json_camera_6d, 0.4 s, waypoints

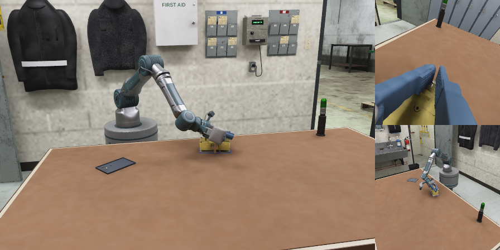R 209 53 1489, 89 29 36, 30 24 -92, 6. Base. Camera 550, -2 -96 -28
{"arm": {"position": [0.209, 0.053, 1.489], "rotation": [0.357, -0.925, -0.128, 0.297, 0.242, -0.924], "gripper": 0.006}, "base": [0.000, 0.000, 0.000]}

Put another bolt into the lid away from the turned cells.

{"arm": {"position": [0.210, 0.055, 1.488], "rotation": [0.357, -0.925, -0.128, 0.297, 0.242, -0.924], "gripper": 0.000}, "base": [0.000, 0.000, 0.000]}
